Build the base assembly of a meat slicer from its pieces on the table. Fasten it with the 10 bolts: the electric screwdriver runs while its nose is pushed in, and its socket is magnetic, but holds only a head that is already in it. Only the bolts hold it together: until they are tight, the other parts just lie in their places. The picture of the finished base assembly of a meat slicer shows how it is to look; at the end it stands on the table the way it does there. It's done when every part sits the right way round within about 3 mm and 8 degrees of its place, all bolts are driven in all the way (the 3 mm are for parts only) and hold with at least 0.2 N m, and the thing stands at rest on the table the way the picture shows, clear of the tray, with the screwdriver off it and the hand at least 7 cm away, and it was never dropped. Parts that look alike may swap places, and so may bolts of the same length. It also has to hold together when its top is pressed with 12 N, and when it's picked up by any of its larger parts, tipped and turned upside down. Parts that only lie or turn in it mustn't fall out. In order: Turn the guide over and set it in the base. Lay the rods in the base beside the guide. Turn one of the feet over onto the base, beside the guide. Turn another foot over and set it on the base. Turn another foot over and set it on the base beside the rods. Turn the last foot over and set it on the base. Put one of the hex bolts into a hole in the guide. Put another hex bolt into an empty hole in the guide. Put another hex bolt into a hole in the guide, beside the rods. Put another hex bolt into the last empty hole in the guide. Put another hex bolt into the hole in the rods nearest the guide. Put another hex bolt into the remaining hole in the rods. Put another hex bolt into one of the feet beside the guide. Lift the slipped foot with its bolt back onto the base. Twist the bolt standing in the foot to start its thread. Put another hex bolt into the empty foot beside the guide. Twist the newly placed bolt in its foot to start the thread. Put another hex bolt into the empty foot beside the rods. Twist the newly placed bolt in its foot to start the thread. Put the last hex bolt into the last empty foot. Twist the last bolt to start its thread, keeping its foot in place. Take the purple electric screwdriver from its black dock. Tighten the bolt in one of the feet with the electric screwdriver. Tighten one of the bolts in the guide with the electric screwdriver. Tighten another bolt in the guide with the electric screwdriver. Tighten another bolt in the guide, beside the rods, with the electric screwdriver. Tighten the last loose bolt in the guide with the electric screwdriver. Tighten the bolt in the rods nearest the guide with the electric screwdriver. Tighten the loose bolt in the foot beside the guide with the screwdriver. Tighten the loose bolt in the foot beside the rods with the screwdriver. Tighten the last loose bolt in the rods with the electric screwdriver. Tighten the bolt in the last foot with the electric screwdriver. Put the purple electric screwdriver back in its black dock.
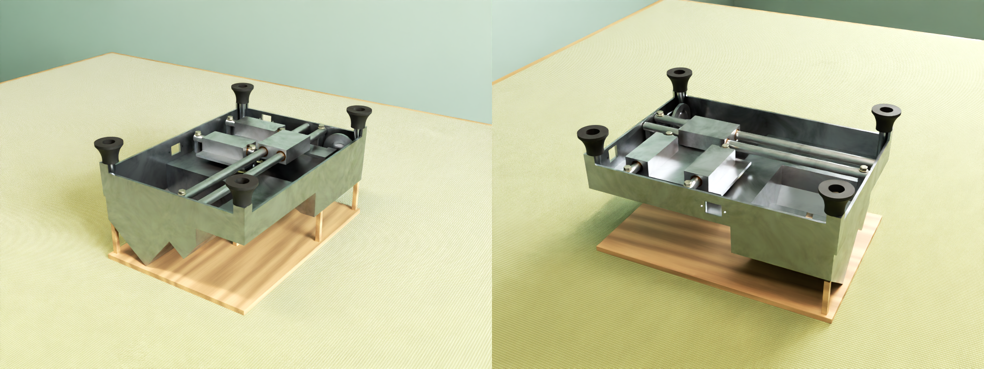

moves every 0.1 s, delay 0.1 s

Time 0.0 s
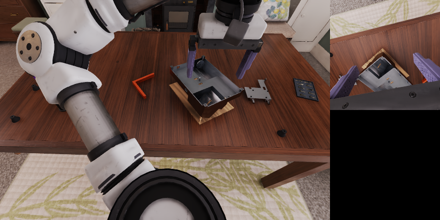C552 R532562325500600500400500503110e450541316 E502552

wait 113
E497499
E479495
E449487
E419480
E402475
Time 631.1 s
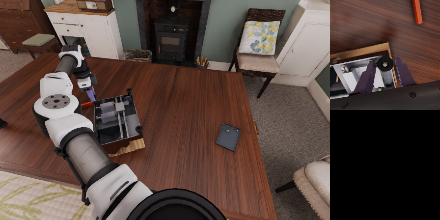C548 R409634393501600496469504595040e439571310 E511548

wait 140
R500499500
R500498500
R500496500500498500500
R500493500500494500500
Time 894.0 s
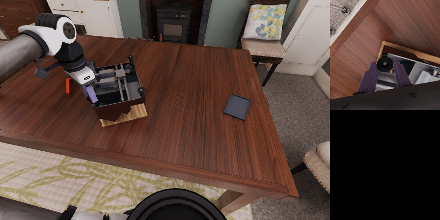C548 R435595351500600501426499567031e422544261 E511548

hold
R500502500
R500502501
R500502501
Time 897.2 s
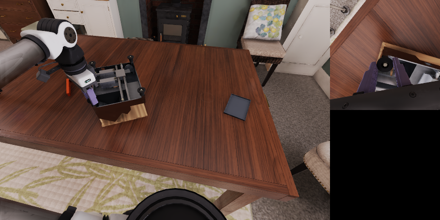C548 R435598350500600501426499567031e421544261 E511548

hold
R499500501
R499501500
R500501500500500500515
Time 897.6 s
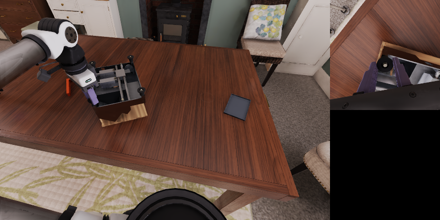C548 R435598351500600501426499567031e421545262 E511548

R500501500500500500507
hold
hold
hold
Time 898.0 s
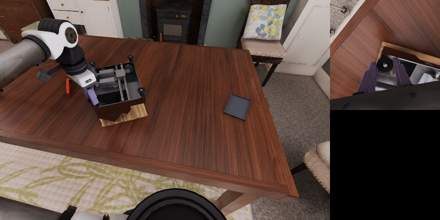C548 R435598351500600501426499567038e421545262 E511548

hold
hold
hold
hold
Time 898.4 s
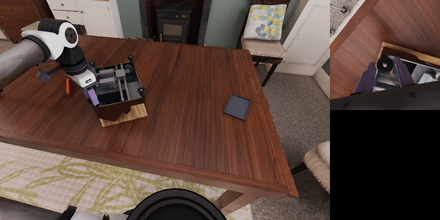C548 R435598351500600501426499567038e421545262 E511548

hold
hold
hold
hold
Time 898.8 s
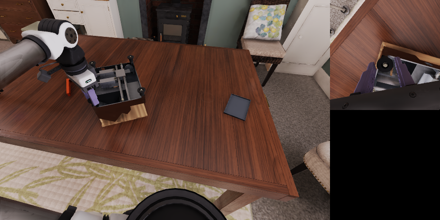C548 R435598351500600501426499567038e421545262 E511548

hold
hold
hold
hold
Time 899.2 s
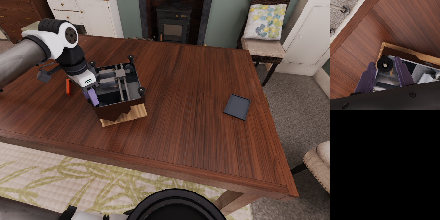C548 R435598351500600501426499567038e421545262 E511548

hold
hold
hold
hold
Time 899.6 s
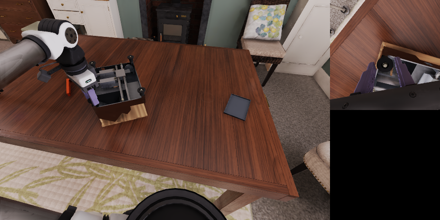C548 R435598351500600501426499567038e421545262 E511548

hold
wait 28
R500498500
R500496500
R499494500
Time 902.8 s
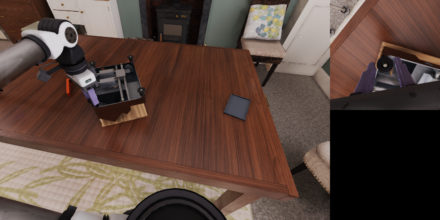C548 R435597351500600501426499567038e422544262 E511548

R499494500
R500496500
R500498500
R500500500499500500462
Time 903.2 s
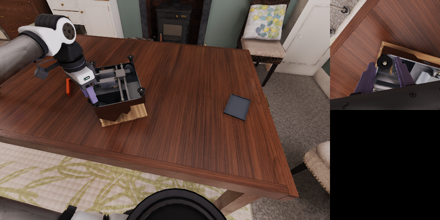C548 R435595351500600501426499567038e422543262 E511548

R500500500
R500500500500500500500
hold
hold
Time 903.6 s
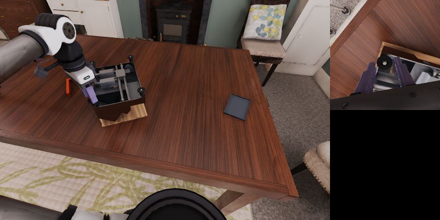C548 R435595351500600501426500567017e422543262 E511548

hold
hold
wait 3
R500501500
R500502500
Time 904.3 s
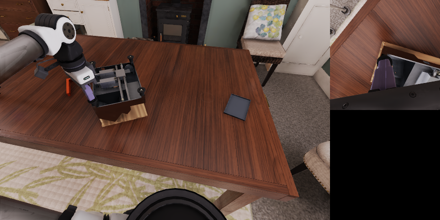C548 R435595351500600501426500567000e422543262 E511548

R500502500
R501502500
hold
R500501500
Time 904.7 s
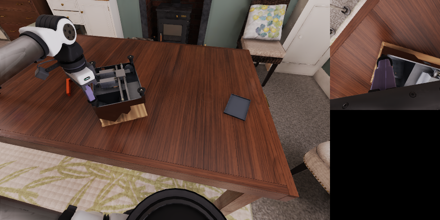C548 R435596351500600501426500567000e422544262 E511548

R499501500
hold
hold
hold
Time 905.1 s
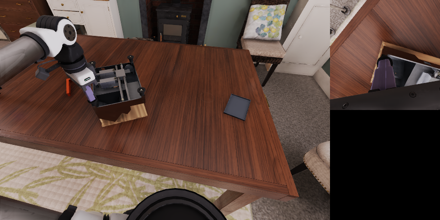C548 R435596351500600501426500567000e422544262 E511548

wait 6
R500502500
hold
hold
R500503500
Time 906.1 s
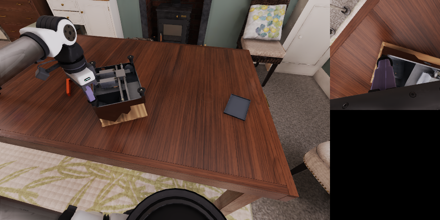C548 R435596351500600501426500567000e422544262 E511548

hold
hold
hold
hold
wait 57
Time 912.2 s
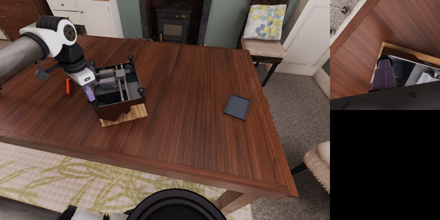C548 R435596351500600501426500567000e422544262 E511548

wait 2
R500503501500502500500
R500503501500511500500
R500503500500522500500
R500503500500535500500
R500503500500545500500
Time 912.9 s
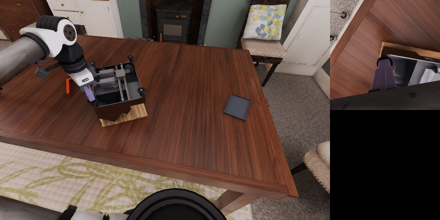C548 R435596351500600501442499582000e421546262 E511548

R500503501500551500500
R500503501500552500500e495517504
R500503500500552500500
R500503500500552500500
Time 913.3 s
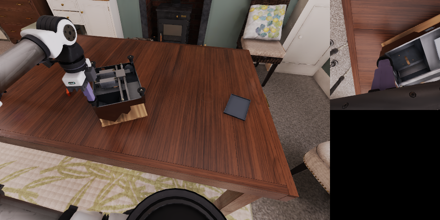C548 R434596351501600500512499599000e419552263 E511548

R500503500500552500500
R499503500500552500500
R499503500500552500500e500500499
R500503499500552500500
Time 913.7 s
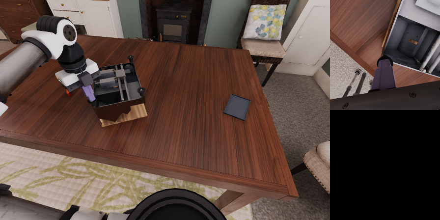C548 R434596351501600500577499564000e418555264 E511548

R500503499500551500500
R499503500500549500500e500500500
R499503500500539500500e502491498
R499503500500527500500
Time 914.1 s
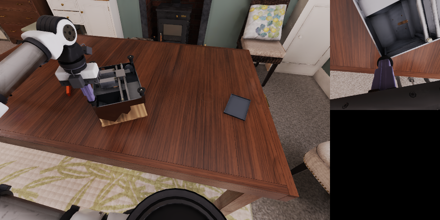C548 R435596352501600500600499492000e419554264 E511548

R499503500499514500500
hold
R499503500500501501500
hold
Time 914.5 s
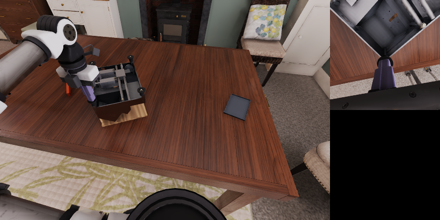C548 R435596352501600499598499479000e419554264 E511548

hold
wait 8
R499503500500501500500
R499503500500508500500
R499503499500518500500
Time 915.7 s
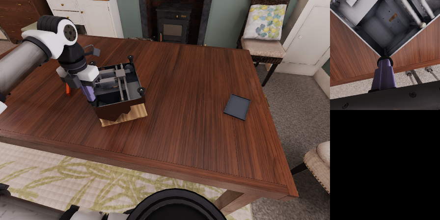C548 R435596352500600500597499475000e419554264 E511548

R499503499499531500500
R499503500499542500500e499505501
R499503500500547500500e501496499
R499503500500548500500
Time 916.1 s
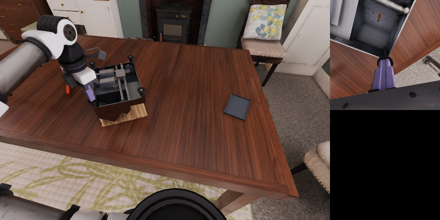C548 R435596352500600499569499427000e418555264 E511548

R499503500500549500500
R499503500500549500500e500500499
R499503500500549501500e501493498
R499503500500548501500
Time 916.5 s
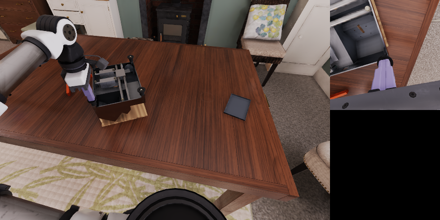C548 R435597351499600500496500400000e418555264 E511548

R499503500500548500500
R500503500500549500500e500501500
R499503501500549500500e502494499
R499503501500549500500
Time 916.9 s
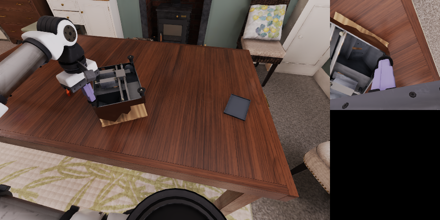C548 R435596351500600500431500427000e418554264 E511548

R499503500500548500500
R499503500500546501500
R499503500500537501500
R499503501500526500500
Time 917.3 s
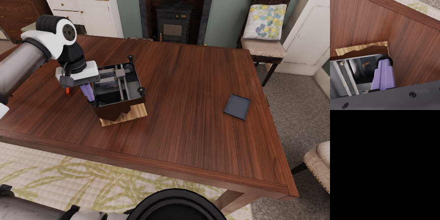C548 R435596351500600501402500478000e418558264 E511548

R499503501500514500500
hold
hold
hold
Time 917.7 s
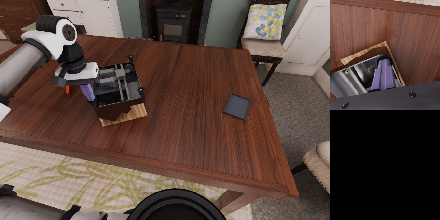C548 R435596351500600501401500486000e418558265 E511548

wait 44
R499501500
R499496500e500492500
R500488500
R500480500e500478500
R500476500e499473500
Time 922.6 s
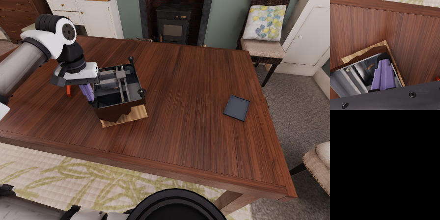C548 R435595351500600501401500486000e418557264 E511548

R500471500e499468501
R500469500e498468501
R500466500e497465501
R500465500e496464501
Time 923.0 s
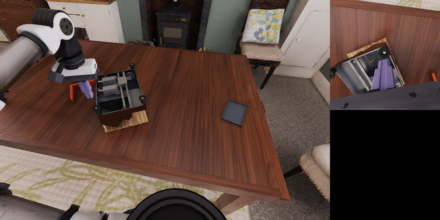C548 R435591351500600501401500486000e419553264 E511548

R500465500e495463501
R500466500e494464502
R500468500e492466502
R500472500e491469502
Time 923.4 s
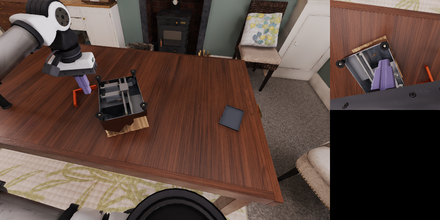C548 R435587351500600501401500486000e420549264 E511548

R500477500e490473502
R500482500e490478502
R500488500e490484502
R500494500e491490502
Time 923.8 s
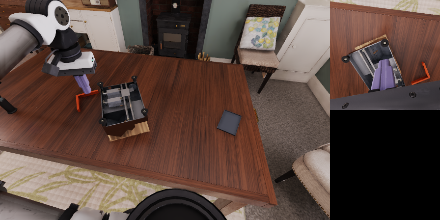C548 R435588351500600501401500486000e420551264 E511548

Re492496502
hold
hold
hold
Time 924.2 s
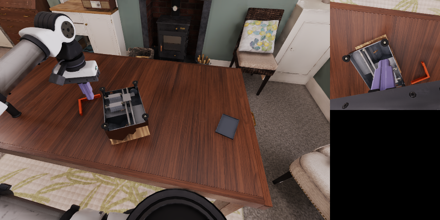C548 R435594351500600501401500486000e418556264 E511548

hold
hold
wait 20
B500501500
B500503500
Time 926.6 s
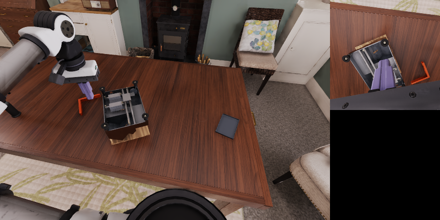C548 R435594351500600501401500486000e418556264 E511548

B501507500
B501511500
B501514500
B501517500
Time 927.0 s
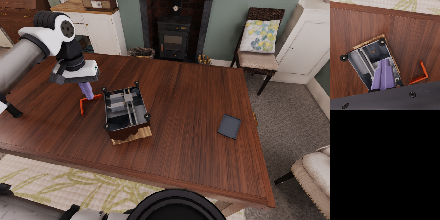C548 R435594351500600501401500486000e419556264 E511548

B501520500
B502523500
B502525500
B502528500
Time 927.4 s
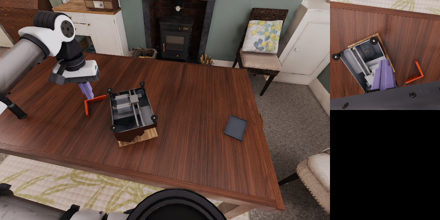C548 R435594351500600501401500486000e420556264 E511548

B502531500
B502533500
B502535500
B503538500
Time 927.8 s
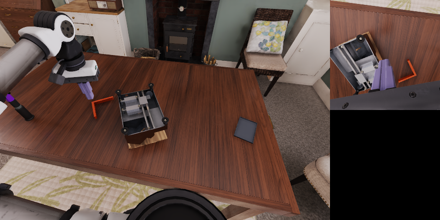C548 R435594351500600501401500486000e418556264 E511548

B503540500
B503541500
B503542500
B503543500
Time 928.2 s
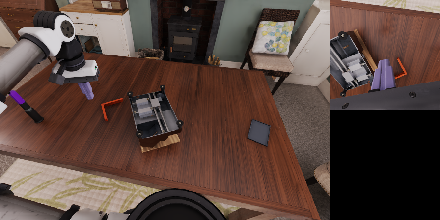C548 R435594351500600501401500486000e418556264 E511548

B503545500
B503546500
B504546500
B504546501
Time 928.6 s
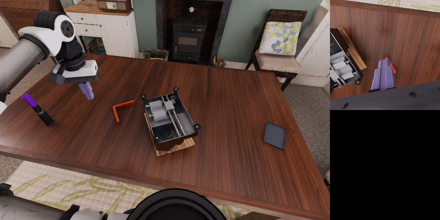C548 R435594351500600501401500486000e418556264 E511548

B503546501
B503545500
B503545500
B503545500
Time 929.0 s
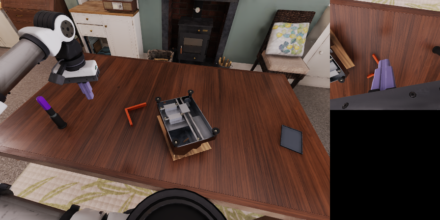C548 R435594351500600501401500486000e421556264 E511548

B503544500
B503542500
B503541500
B503539500
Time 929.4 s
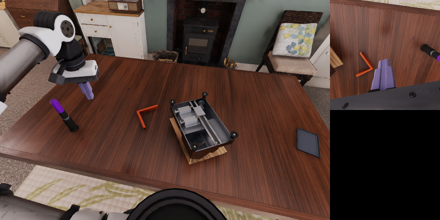C548 R435594351500600501401500486000e418556264 E511548

B503537500
B503535500
B502533500
B502531500
